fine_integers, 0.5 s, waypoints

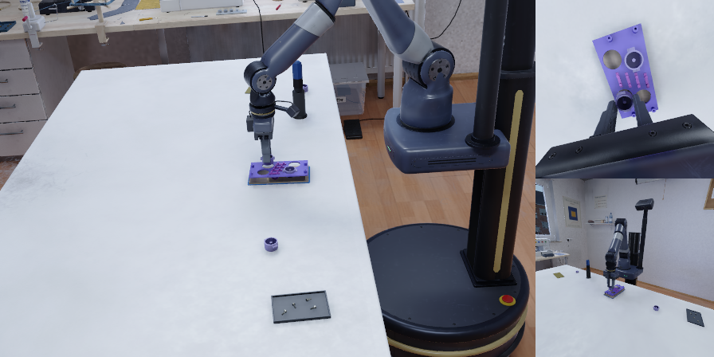R 518 155 57, 0 0 -100, 5 100 0, 30. Base. Camera 443 1707 900, 4 -86 -51, -100 -1 -8
51758,15475,5731,-773,-31377,32,3012,0,0,0

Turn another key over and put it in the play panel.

51821,15482,5290,-774,-31376,34,12,7,-21,0
